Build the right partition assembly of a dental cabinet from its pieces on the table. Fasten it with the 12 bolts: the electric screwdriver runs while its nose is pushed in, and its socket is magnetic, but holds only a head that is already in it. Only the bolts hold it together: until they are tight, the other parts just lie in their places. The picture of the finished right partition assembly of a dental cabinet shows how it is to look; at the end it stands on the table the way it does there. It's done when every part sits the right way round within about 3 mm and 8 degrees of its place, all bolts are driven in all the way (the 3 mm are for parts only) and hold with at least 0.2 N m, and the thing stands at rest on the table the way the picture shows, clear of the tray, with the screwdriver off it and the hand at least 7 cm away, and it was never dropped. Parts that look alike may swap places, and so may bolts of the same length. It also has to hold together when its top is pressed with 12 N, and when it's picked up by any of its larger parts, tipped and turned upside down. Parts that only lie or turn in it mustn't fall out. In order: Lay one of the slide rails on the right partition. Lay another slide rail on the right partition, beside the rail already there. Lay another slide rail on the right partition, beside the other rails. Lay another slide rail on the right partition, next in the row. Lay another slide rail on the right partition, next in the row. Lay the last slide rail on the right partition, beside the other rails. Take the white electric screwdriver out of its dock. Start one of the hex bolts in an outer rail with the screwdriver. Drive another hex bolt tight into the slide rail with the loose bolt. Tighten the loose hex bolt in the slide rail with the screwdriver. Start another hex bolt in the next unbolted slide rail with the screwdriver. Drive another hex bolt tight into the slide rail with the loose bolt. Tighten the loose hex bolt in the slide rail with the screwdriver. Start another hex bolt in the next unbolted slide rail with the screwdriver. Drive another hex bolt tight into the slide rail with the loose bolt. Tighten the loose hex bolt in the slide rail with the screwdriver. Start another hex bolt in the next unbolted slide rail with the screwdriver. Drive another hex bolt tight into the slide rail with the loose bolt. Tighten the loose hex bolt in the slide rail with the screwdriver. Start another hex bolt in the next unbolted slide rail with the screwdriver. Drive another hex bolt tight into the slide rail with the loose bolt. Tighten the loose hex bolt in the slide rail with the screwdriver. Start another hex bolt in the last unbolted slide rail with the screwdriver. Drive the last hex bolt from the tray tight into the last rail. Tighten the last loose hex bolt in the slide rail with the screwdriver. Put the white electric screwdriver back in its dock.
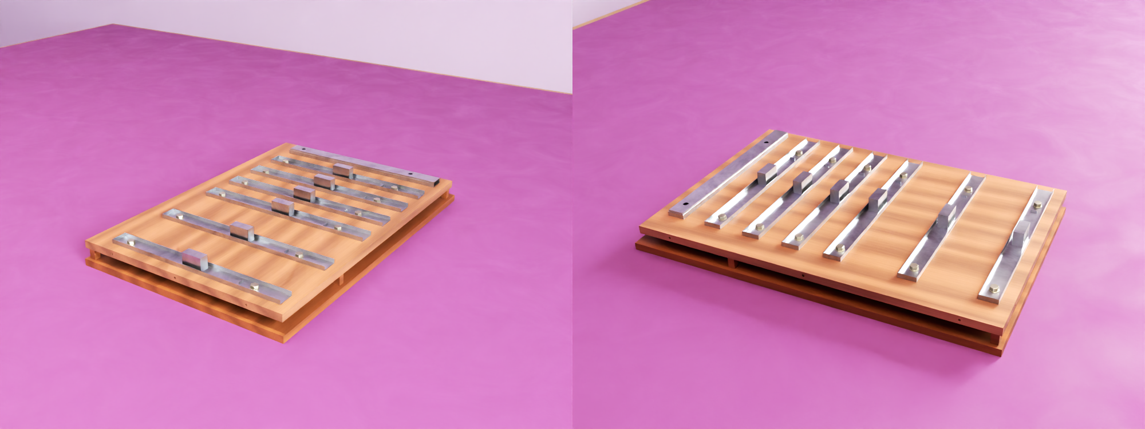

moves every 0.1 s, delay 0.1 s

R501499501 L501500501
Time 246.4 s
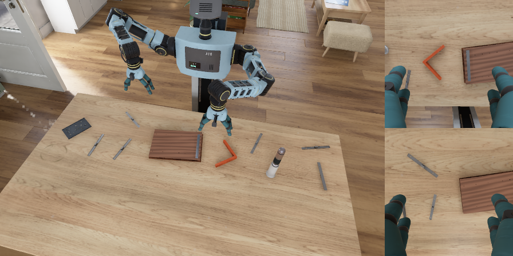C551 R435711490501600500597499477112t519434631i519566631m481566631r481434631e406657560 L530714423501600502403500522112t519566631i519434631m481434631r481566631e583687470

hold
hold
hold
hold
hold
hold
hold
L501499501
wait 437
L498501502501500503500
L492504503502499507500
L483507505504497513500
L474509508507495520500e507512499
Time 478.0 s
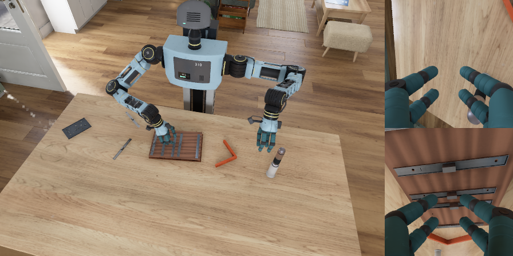C551 R468774454540591494519497598029t518477631i519522631m481523631r481477631e396733510 L579721402492589454506546588028t519522631i519478631m481478631r481522631e627694490

R435502500500506500500
R435502500500506500500
R434502500500507501500
R434502499500507501500
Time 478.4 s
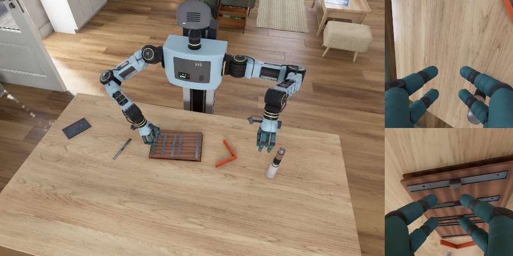C551 R447774453540591491527497596029t518477631i519522631m481523631r481477631e387726522 L579721402492589454506546588028t519522631i519478631m481478631r481522631e627694490

R434502499500507501500
R434502499500507500500
R435502499499507500500
R436503499499507501500
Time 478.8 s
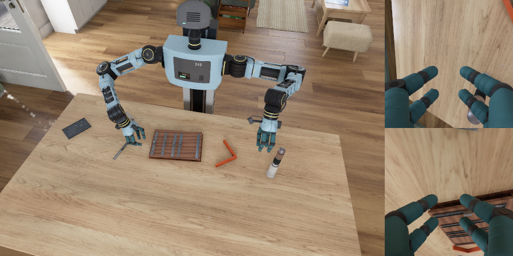C551 R425775453539591488534497594029t518477631i519522631m481523631r481477631e382718531 L579721402492589454506546588028t519522631i519478631m481478631r481522631e627694490

R438504499500508501500
R447504500500508501500
R458503500500507501500
R474502501
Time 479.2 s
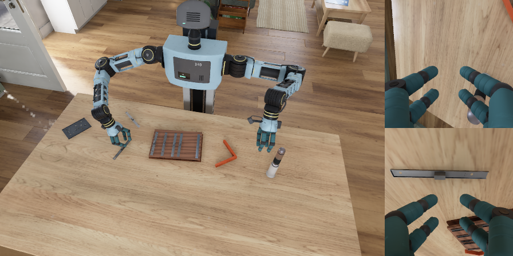C551 R406776452538591485542498591029t518477631i519522631m481523631r481477631e381714536 L579721402493589454506546588028t519522631i519478631m481478631r481522631e627694490

R487501501
hold
R499500501500501500500
hold
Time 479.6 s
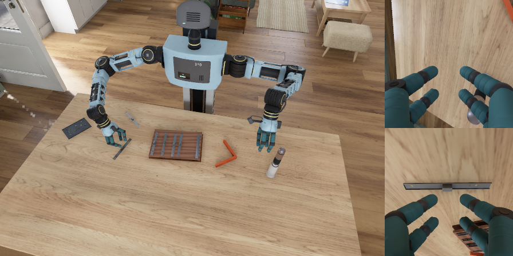C551 R401777452537591483545498589029t518477631i519522631m481523631r481477631e380713536 L579721402493589454506546588028t519522631i519478631m481478631r481522631e627694490

hold
hold
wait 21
R504505499
R509512496
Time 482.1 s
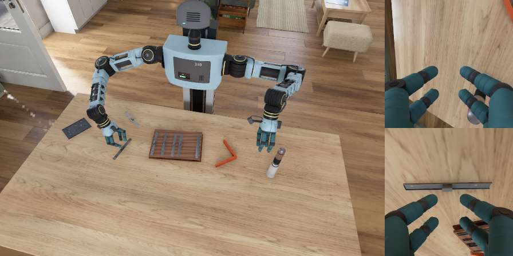C551 R401777452537591483545498589029t518477631i519522631m481523631r481477631e380713537 L579721402493589454506546588028t519522631i519478631m481478631r481522631e627694490

R511518494
R510520494
R507518496
R504515499
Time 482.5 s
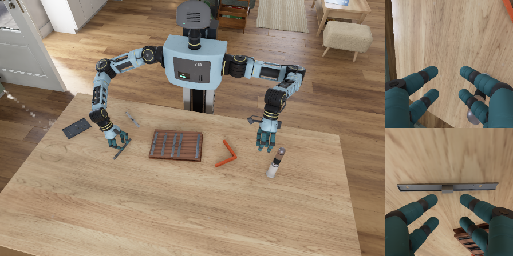C551 R404782450537591483545498589029t518477631i519522631m481523631r481477631e382717534 L579721402493589454506546588028t519522631i519478631m481478631r481522631e627694490

R502511500
R501508501
hold
hold
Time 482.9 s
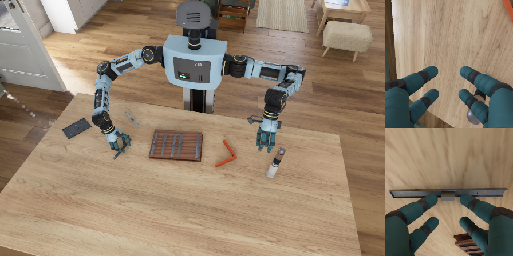C551 R405786450537591483545498589029t518477631i519522631m481523631r481477631e382719533 L579721402493589454506546588028t519522631i519478631m481478631r481522631e627694490

hold
Rt500499500
Ri500501500
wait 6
Rt500504500i500495500m500495500r500505500
Rt500505500
Ri500495500m500495500r500505500
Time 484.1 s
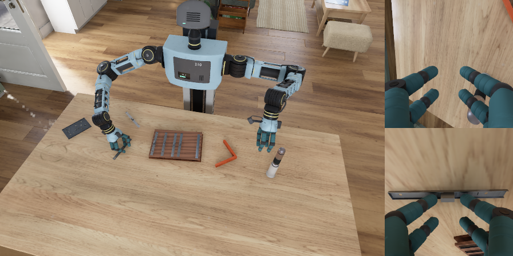C551 R405787450537591483545498589029t518477631i519523631m481523631r481478631e382719533 L579721402493589454506546588028t519522631i519478631m481478631r481522631e627694490

Rt500505500i500495500m500495500r500505500
Rt500505500i500495500m500495500r500505500
Rt500505500i500495500m500495500r500505500
Rt500499500i500495500m500495500r500505500
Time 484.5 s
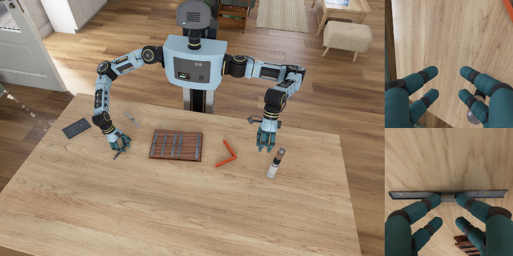C551 R405787450537591483545498589017t518483631i519516631m481516631r481484631e382719533 L579721402493589454506546588028t519522631i519478631m481478631r481522631e627694490

Ri500500499m500495500r500505500
Rm500495500r500505500
Rm500495500r500505500
Rm500495500r500505500
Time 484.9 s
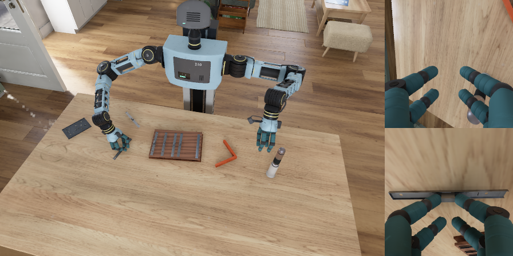C551 R405787450537591483545498589017t518483631i519516631m481511631r481489631e382719533 L579721402493589454506546588028t519522631i519478631m481478631r481522631e627694490

Rm500495500r500505500
Rt500503499i500496499m500497498r500504498
Rt500506498i500491497m500492496r500508496
Rt500507498i500490497m500491495r500509495
hold
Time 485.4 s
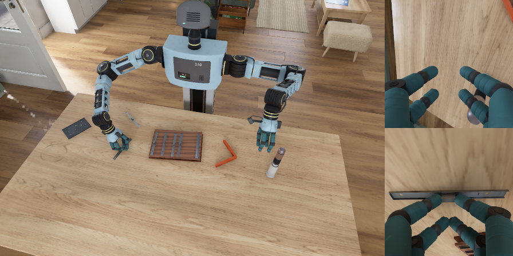C551 R405787450537591483545498589014t518484630i519515630m481506631r481494631e382719533 L579721402493589454506546588028t519522631i519478631m481478631r481522631e627694490

hold
hold
hold
hold
Ri500491497
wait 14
R500497501
R500492500
R500488500
R500485501
R500484500
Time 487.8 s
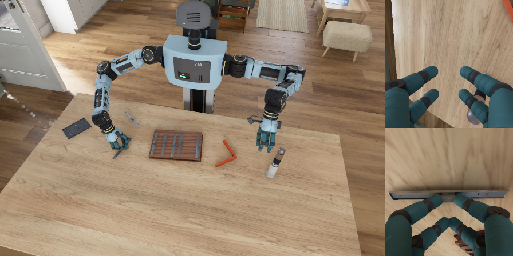C551 R405785450537591483546498589013t518485631i519514630m481506630r481494630e382719533 L579721402493589454506546588028t519522631i519478631m481478631r481522631e627694490

R500484499499501500500
R502481492500506500500
R505476483500514500500
R509472475500521500500
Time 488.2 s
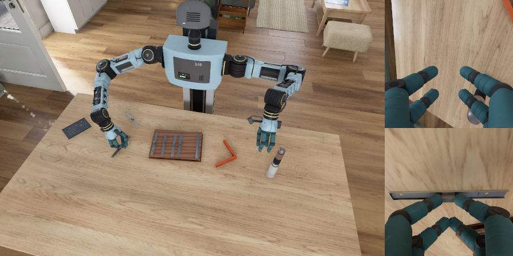C551 R405780449537591482547498588013t518485631i519514630m481506630r481494630e382717534 L579721402493589454506546588028t519522631i519478631m481478631r481522631e627694490

R513469471500526500500
R517469470500529500500
R521471471499530500500e504501481
R524473474499531500500
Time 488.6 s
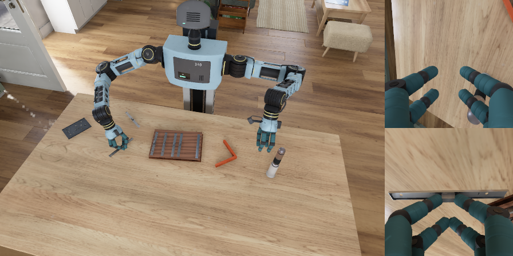C551 R409770440530592474569498572013t518485631i519514630m481506630r481494630e382717529 L579721402493589454506546588028t519522631i519478631m481478631r481522631e627694490

R527475477499531500500
R530478480499531499500
R532480482499531499500
R534483484499531500500
